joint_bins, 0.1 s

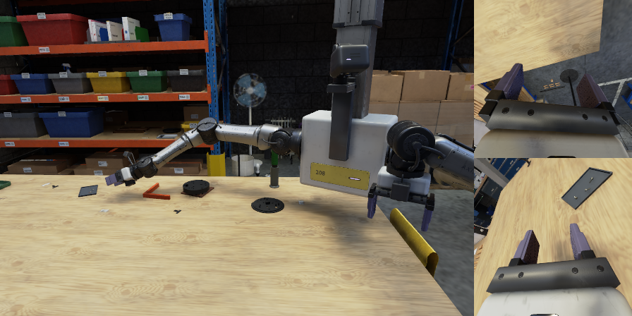R joints 5 94 -37 65 3 -21 -40, 403 -914 81, 57 -75 -34, -80 -43 -42, 55. L joints 89 47 -62 114 101 -115 69, 448 226 249, 0 0 -100, 0 100 0, 94. Torso joints 171. Base. Camera 1131 265 583, -79 -53 -31, -55 83 -3

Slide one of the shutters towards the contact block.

118 126 136 116 123 142 124 150 131 129 123 128 129 131 127 255 129 128 128 128
